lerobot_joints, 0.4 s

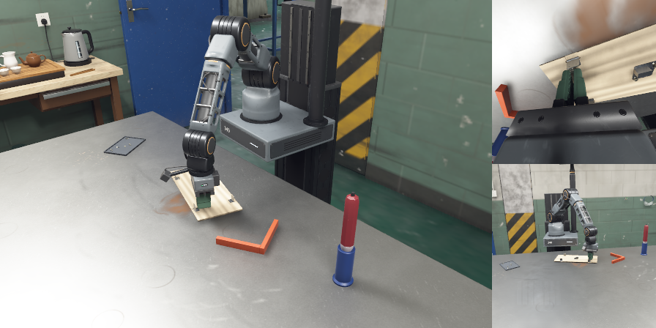R joints -34 48 94 0 38 -126, 470 273 794, 0 0 -100, -35 -94 0, 5. Torso joints 480. Base. Camera 964 1217 1477, -50 -73 -47, -82 57 -2
{"j1.pos": -33.7, "j2.pos": 48.2, "j3.pos": 93.8, "j4.pos": 0.1, "j5.pos": 37.8, "j6.pos": -125.6, "grip.pos": 5, "t1.pos": 480.2, "forward.pos": 0.0, "left.pos": 0.0, "turn_left.pos": 0.0}

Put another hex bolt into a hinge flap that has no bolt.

{"j1.pos": -33.6, "j2.pos": 48.6, "j3.pos": 93.4, "j4.pos": 0.0, "j5.pos": 37.8, "j6.pos": -125.7, "grip.pos": 6, "t1.pos": 480.2, "forward.pos": 0.0, "left.pos": 0.0, "turn_left.pos": 0.0}
